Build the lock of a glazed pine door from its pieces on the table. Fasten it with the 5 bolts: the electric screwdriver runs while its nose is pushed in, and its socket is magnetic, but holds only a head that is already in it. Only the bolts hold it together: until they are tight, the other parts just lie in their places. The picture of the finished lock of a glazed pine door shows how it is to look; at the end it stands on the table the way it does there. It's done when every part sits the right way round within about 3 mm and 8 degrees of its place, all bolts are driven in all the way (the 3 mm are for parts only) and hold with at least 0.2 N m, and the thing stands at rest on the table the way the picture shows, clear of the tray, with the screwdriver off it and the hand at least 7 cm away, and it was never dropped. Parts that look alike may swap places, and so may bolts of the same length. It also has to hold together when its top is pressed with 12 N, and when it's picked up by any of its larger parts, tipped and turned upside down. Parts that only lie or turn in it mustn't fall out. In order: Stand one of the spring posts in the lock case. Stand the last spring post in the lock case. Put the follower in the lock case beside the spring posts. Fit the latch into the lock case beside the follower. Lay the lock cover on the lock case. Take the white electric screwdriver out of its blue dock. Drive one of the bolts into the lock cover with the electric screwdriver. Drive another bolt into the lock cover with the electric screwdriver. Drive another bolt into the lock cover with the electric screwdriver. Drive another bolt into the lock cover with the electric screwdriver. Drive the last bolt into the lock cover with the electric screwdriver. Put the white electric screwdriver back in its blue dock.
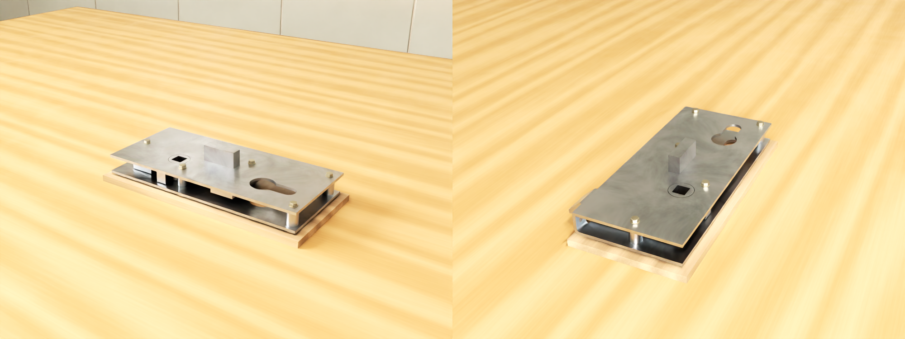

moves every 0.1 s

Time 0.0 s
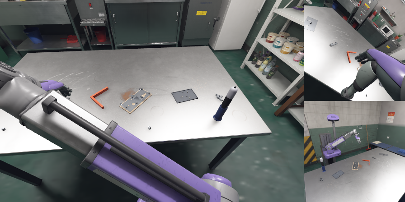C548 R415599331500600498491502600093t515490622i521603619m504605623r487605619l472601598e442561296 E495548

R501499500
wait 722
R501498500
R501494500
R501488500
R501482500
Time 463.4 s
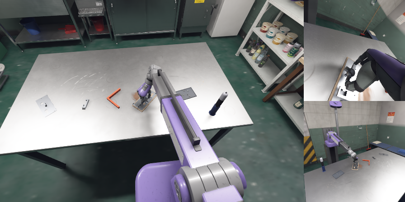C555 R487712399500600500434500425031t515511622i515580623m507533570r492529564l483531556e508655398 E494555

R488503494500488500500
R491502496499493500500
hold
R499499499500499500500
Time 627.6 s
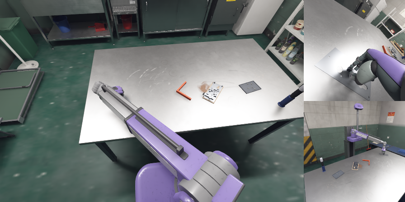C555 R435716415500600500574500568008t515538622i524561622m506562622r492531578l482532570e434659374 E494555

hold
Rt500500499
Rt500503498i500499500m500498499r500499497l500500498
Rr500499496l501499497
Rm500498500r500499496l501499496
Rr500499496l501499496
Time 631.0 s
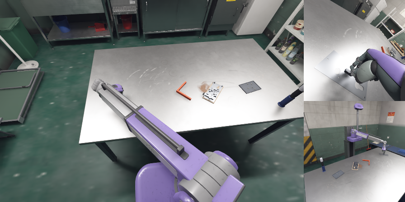C555 R436711416499600500574500568000t516549618i523558622m506556620r492529563l483531557e435655375 E494555

R501500499
hold
hold
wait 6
R501499500t500501499i499499500m501500500r500500502l500500502
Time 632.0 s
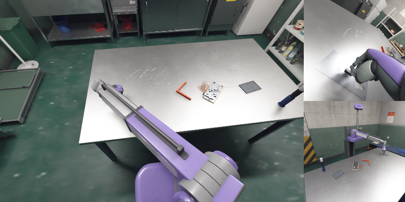C555 R436712415499600500574500568000t516549618i523558622m505556620r492529563l483531557e435655375 E494555

Rt499492503i500502501m501504502r500501507l500500505
Rt499484504i500505501m501508503r499502512l499501511
R501499500t499484504i501505501r499502512l499501507
Rr499502508l499501507
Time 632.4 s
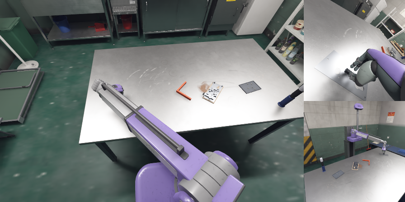C555 R436712416499600500574500568014t515534622i523563623m507563623r491531575l483531566e435655375 E494555

Rr500501504l499501505
Ri500501500
Rl500501502
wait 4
R501498499
R501496499
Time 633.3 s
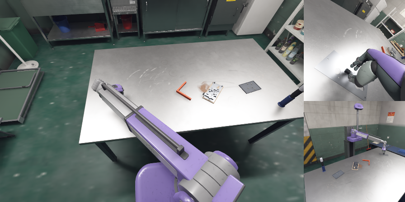C555 R436712416499600500574500568018t515531622i524564623m507564623r491531578l482532570e435655375 E494555

R502492498
R504489498
R505487497
R505487497
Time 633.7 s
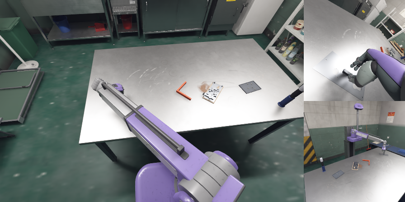C555 R437709415499600500574500568018t515531622i524564623m507564623r491531578l482532570e436652374 E494555

R504489498
R503491499
hold
hold
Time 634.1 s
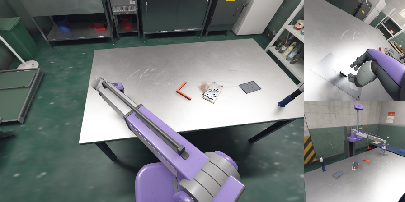C555 R438705415499600500574500568018t515531622i524564623m507564623r491531578l482532570e437650374 E494555

hold
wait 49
R501502500
R500505501
R499511501500501500500
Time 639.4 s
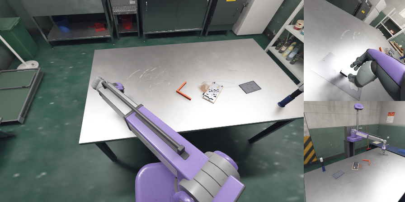C555 R438707415499600500574500568018t515531622i524564623m507564623r491531578l482532570e437651374 E494555

R497514502
R496517502501501500500
R496516502501501500500
R498514501
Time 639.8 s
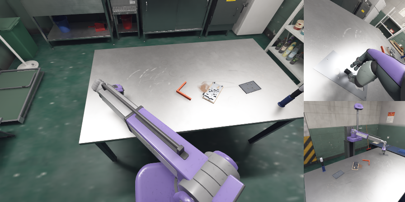C555 R436713416500600501575500567018t515531622i524564623m507564623r491531578l482532570e435656375 E494555

R500510500
R501506500500500500500
hold
R501501499
